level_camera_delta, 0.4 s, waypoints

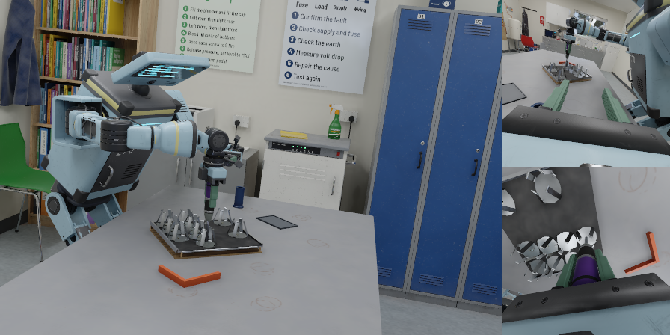R -84 477 1736, 1 100 -1, 44 -1 -90, 33. L -77 459 2406, -25 -1 -97, -97 0 25, 62. Base. Camera 649, 2 20 98, 99 -11 0

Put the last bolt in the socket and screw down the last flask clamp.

R499500498500500500467 L500500500500500500500
